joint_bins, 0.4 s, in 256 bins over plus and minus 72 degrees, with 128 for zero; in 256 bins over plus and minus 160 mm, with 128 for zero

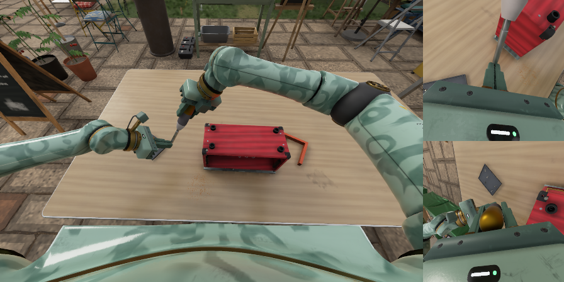R joints 84 18 -80 95 104 -71 79, 473 87 244, 5 60 -80, 27 -78 -57, 34. L joints 61 67 -83 123 -125 38 -13, 423 167 129, 33 -60 -72, -87 -49 0, 2. Torso joints 329. Base. Head 0 57. Camera 140 0 591, 54 0 -84, 0 -100 0

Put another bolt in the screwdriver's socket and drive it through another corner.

127 128 129 128 128 127 128 55 128 128 128 128 128 129 128 36 128 128 128 128 128 128
